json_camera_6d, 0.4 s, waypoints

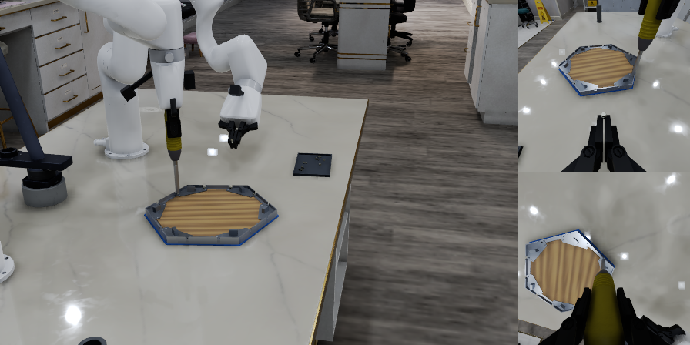R -197 -111 1368, 2 92 40, -23 -38 89, 34. L -62 -90 1553, -19 81 -55, -97 -8 22, 2. Camera 620, -2 -92 -39
{"right": {"position": [-0.197, -0.111, 1.368], "rotation": [-0.972, 0.111, -0.207, -0.234, -0.382, 0.894], "gripper": 0.034}, "left": {"position": [-0.062, -0.090, 1.553], "rotation": [-0.135, -0.579, -0.804, -0.973, -0.076, 0.218], "gripper": 0.002}}

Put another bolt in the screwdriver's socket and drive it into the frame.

{"right": {"position": [-0.197, -0.104, 1.371], "rotation": [-0.972, 0.107, -0.208, -0.234, -0.375, 0.897], "gripper": 0.000}, "left": {"position": [-0.062, -0.090, 1.553], "rotation": [-0.135, -0.579, -0.804, -0.973, -0.076, 0.218], "gripper": 0.000}}
